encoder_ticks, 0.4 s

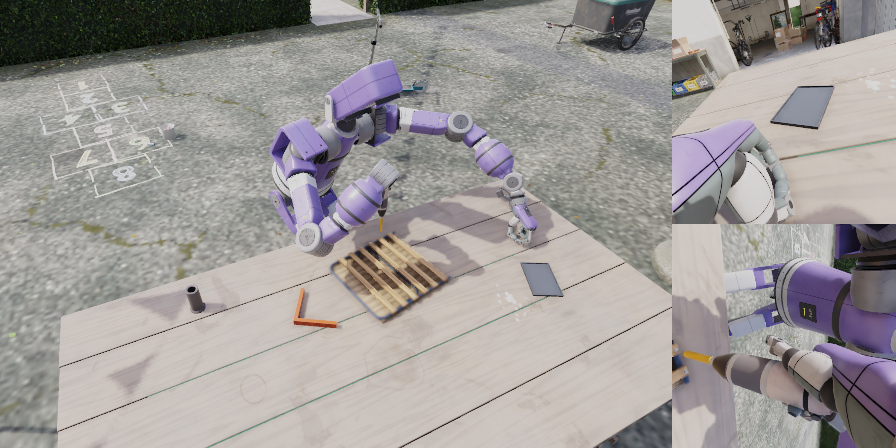R joints 89 32 -36 123 119 -95 -110, 346 -5 224, 16 75 -64, -98 4 -20, 0, tips 72 92 78, 21 34 81, 4 36 71, -12 43 47. L joints 125 41 -128 53 -33 27 163, 695 302 5, -2 -31 -95, -100 7 0, 0, tips 18 -41 105, 19 -54 107, 6 -44 64, -10 -42 57. Torso joints 319. Base. Camera 1062 -961 1063, -55 53 -64, 70 72 -1
3064,2414,1639,3446,3399,971,796,0,72,92,78,21,34,81,4,36,71,-12,43,47,3465,2518,594,2652,1675,2350,3897,0,18,-41,105,19,-54,107,6,-44,64,-10,-42,57,319,0,0,2048

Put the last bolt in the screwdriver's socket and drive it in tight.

3068,2413,1637,3445,3400,969,800,0,65,95,81,21,32,74,5,37,64,-13,45,46,3507,2526,571,2677,1664,2360,3923,0,18,-42,105,19,-52,106,6,-44,67,-10,-42,60,319,0,0,2048
